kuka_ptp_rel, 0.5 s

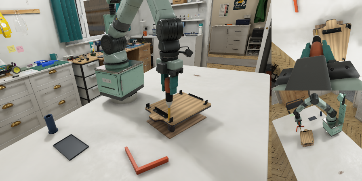R joints 2 36 -29 102 22 48 69, 452 -216 241, 0 0 -100, -94 34 0, 34. Camera 717 -763 517, -57 71 -41, 80 59 -8

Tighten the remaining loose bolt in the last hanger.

PTP_REL {A1 0.32, A2 0.73, A3 0.38, A4 0.16, A5 0.43, A6 -0.84, A7 -0.35}
GRIP(24.0)
